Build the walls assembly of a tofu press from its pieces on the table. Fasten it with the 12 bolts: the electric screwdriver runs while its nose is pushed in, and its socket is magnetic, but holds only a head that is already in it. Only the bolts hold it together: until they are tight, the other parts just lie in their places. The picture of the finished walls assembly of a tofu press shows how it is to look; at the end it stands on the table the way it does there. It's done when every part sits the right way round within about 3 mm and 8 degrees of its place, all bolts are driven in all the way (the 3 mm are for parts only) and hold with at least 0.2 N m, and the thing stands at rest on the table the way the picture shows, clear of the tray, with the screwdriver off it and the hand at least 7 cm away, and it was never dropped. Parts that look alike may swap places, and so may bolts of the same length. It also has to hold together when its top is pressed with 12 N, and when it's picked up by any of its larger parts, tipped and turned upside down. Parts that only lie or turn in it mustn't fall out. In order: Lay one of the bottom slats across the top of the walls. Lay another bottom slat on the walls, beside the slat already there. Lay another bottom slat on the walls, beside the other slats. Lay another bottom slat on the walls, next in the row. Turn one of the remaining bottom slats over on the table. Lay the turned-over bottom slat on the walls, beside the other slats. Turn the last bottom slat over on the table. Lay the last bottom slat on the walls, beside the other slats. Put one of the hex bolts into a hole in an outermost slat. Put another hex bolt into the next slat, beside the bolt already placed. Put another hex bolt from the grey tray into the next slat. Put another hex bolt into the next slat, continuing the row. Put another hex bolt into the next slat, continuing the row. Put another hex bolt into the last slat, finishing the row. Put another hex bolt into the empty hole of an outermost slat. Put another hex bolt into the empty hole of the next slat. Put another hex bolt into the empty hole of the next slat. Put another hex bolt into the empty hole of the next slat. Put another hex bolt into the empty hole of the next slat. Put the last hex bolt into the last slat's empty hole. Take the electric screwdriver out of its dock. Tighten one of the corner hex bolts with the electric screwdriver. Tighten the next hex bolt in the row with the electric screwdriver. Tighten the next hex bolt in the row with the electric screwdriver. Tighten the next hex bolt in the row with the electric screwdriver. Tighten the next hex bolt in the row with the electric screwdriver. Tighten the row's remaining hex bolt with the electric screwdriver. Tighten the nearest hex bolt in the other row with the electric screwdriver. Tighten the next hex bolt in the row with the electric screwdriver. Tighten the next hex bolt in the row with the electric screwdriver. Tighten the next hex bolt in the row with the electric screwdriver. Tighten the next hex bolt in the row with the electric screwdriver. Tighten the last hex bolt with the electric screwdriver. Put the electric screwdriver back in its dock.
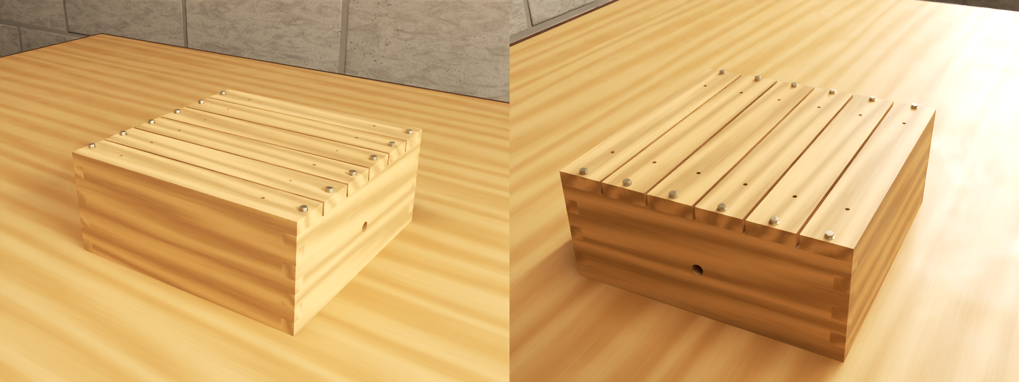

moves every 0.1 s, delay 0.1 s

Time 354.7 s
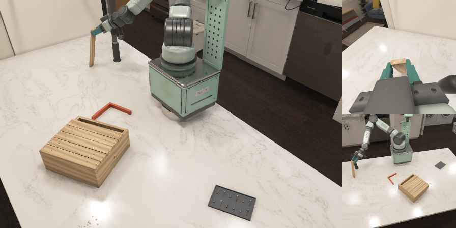C538 R403676648418550527531500595037e517595635

R543522486499499497500
R543524487498499495500
R539526488497500492500
R537530488496500488500
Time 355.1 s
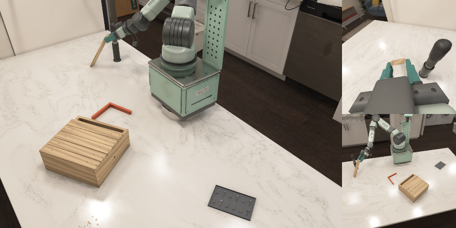C538 R419683642419553526530500595037e527598634

R534532488496500485500
R529530489495500483500
R523528491494500482500
R519526493494500481500
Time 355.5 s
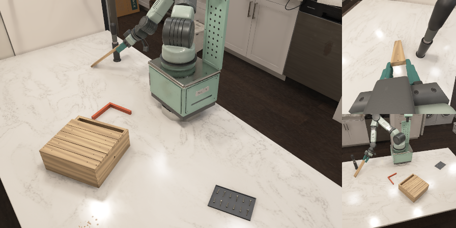C538 R433696637431569522530500595037e524592632

R516526495494500481500
R514524497494499482500
R513523498494499482500
R512522498495500482500
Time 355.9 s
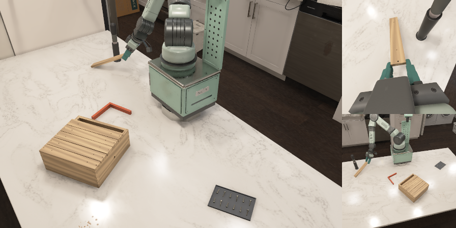C538 R441707635451586515530501595037e507584629

R510522497495500481500
R508521497495500481500
R506520498495500482500
R505520499495500483500
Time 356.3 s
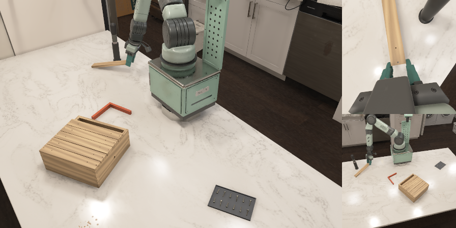C538 R445716634475597507530501595037e483581622

R503520500496500485500
R502520500497500488500
R502519500498500491500
R502515500499500495500
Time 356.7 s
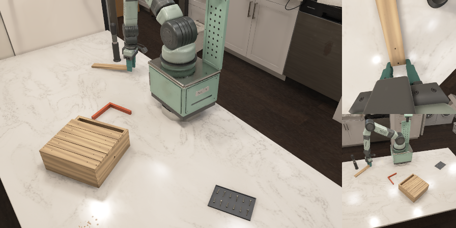C538 R447726633497600500530501595037e459589614

R501509500
R500504500
R500501500
hold
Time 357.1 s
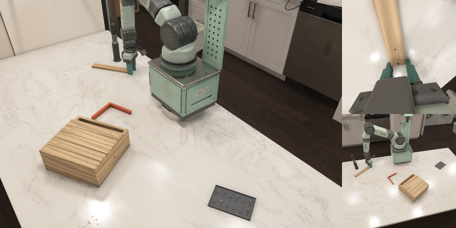C538 R447729633500600500530500595037e457591614

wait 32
R500501500499500500511
hold
hold
hold
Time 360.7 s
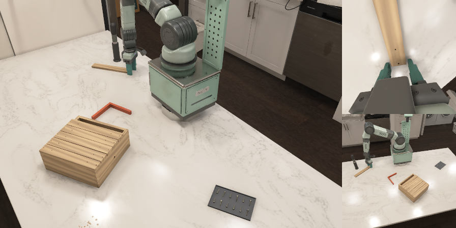C538 R447729633500600499530501595048e458592614

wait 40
R497500501
R492501503
R484500505e487505491
R475500508
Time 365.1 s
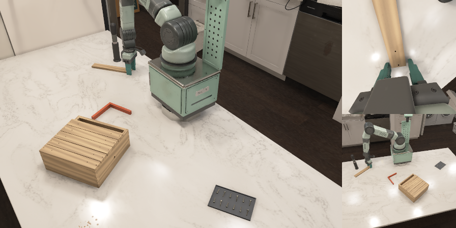C538 R446729634500600499530501595048e457592614

R468499510
R462499512
R460498512
R462497510
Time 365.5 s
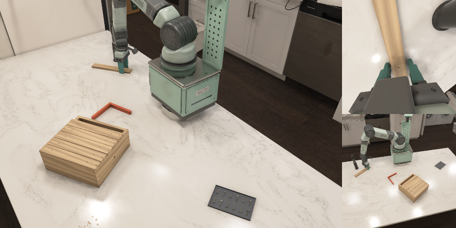C538 R431729639500600499530501595048e447597607

R469498507
R477499505501500500500
R484500504
R489500503
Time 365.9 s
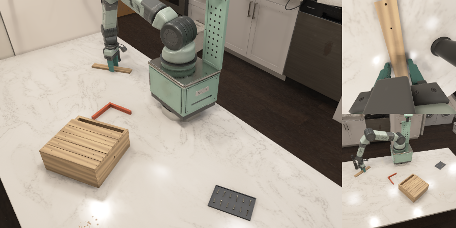C538 R419728642500600499530501595048e442601604

R494500502
hold
hold
R500500500500500500460
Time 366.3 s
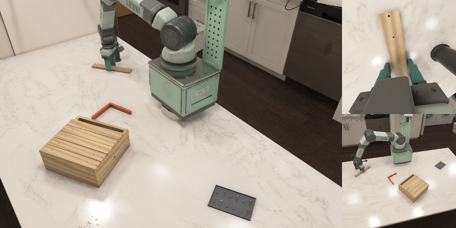C538 R416728643500600499530501595048e441602604

R500500500500500500460
R500500500500500500460
hold
R500500499500500500490
R500500500500500500490
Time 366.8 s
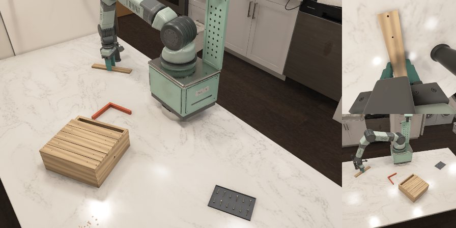C538 R416728643500600500530500595037e441602604

R500500500500500500490
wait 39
R499494497
R498487493
R497482482
R496480469500501501500
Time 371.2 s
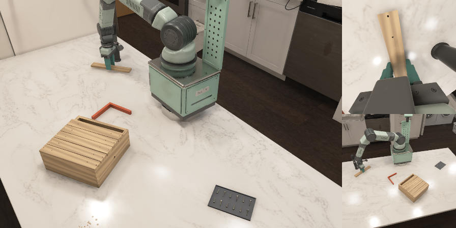C538 R416724640500600500530500595037e441599602

R495478459
R496477455500500501500
R497476452499500501500
R498476451499501501500
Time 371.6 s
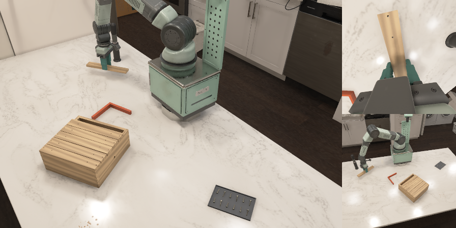C538 R414715623498600500531501595037e441588592

R501478452
R504481452499501501500
R505482450
R506483449499501501500
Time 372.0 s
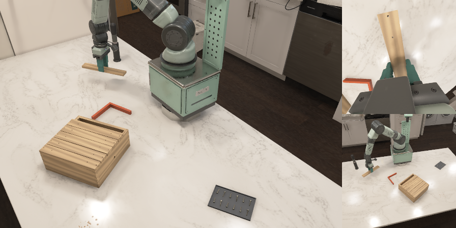C538 R414706602496600499532502595037e444576578

R506484448499501502500
R507484446
R507487447498501501500
R507490448498501501500
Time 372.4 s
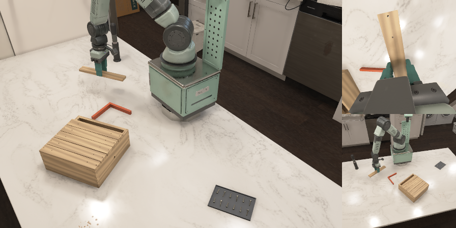C538 R416699579494600498533504594037e448567565

R507494448498501501500
R507496448497501502500
R508498447
R510498445497501501500
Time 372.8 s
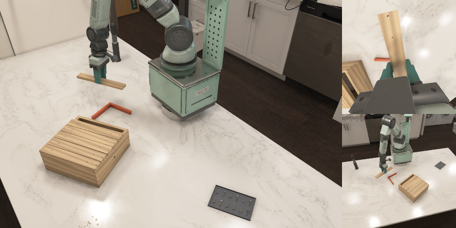C538 R419697557491599495535508593037e452562554

R510499447496501500500
R510500446496501500500
R509501445497501500500
R507501444496501500500
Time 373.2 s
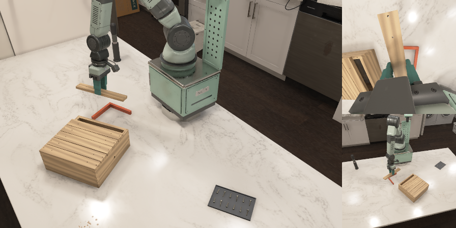C538 R424697530491599490537512592037e455561540

R503503445496500500500
R502504445496500499500
R503503447497501499500
R506503449497501499500
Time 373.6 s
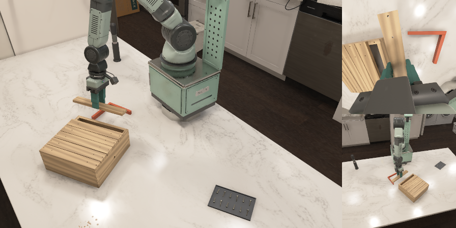C538 R425698507492599485538517591037e456564526

R507505458497501499500
R507507467
R506509479498500499500
R504509491
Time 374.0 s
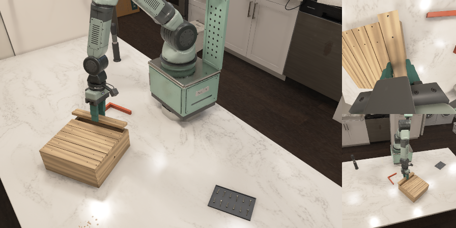C538 R427701492493598482539519590037e456567518

R501506498
R500502500
hold
hold
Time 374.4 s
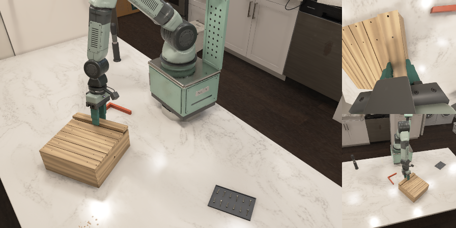C538 R428703492493598482539520590037e454568519

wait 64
R500501500
R500502499501500501500
R500502499
R500502499
R500502500
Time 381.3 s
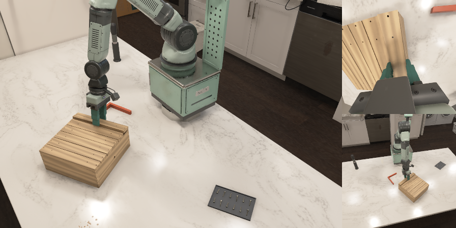C538 R428703491492598483538519590037e455569518

R500502500
R499502500
R499502500
hold
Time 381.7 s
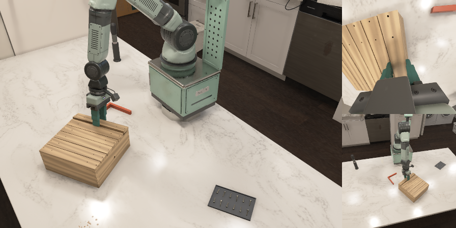C538 R428704492493598483538519590037e454569518

hold
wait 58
R500502500500500500514
R500502500500500500509
hold
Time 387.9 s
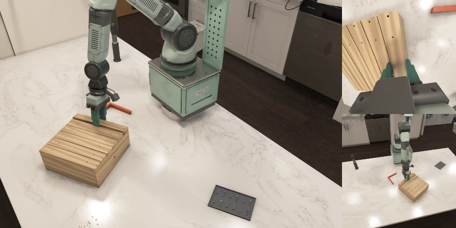C538 R428704492493598483538519590042e454569518

hold
R500500500
R500499500
R500498500
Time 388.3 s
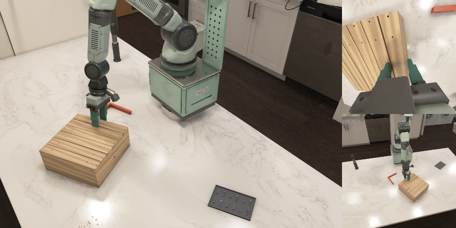C538 R428704492492598483538519590046e453570518

hold
hold
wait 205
R500498500500500500497
R501491499500500500507
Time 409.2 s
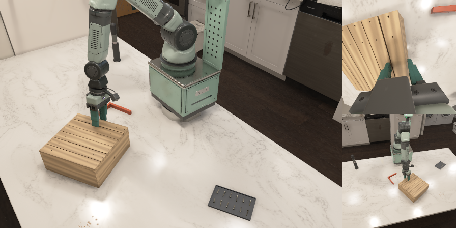C538 R427704492492598483538519590046e454569517

R502484495500498500490
R507481485501494500500
R511482473501490501486
R517489461502485502500
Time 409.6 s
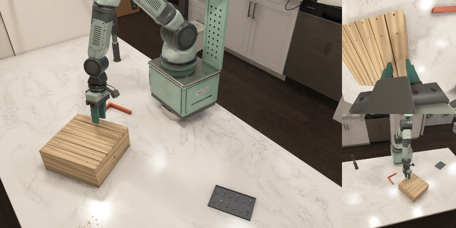C538 R429698489493598483535519592033e461566514

R520495454502482502500
R525498451502480501500
R527499453502481502496
R531499454502481502500
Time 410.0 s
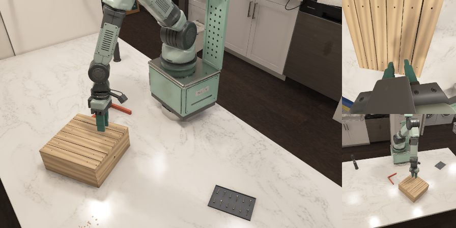C538 R438695467495599484507516598025e476567499

R533500457502482502500
R535499458502482502500
R536500462501482502497
R539499464501482502500
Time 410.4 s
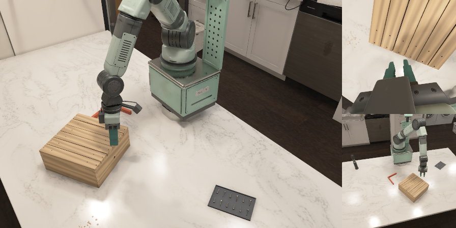C538 R450695451496599486483513598025e485569491

R541499466501483502500
R545499467501483502500
R548500469501482502497
R549501471501483502507
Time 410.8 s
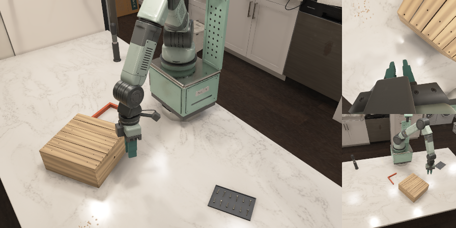C538 R468694436497599487458511590022e497572485

R549503473501483501500
R548503477501484501500
R550502479501484502497
R550502481501484502500
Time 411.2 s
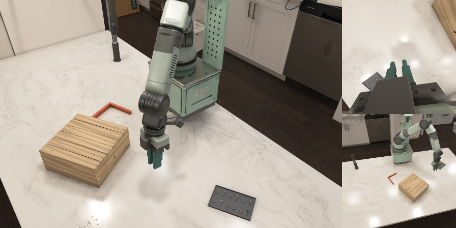C538 R489695424498599488437508577019e509575481

R551502483501484502496
R552505485500484502500
R551507487500485502500
R553509491500485502500
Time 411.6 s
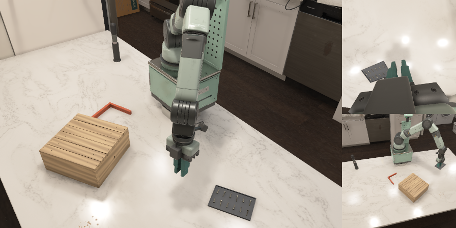C538 R510696416497599489420504560015e521579479

R551509494500485502500
R551514496501485501500
R544521496501488501503
R533535497500491501500
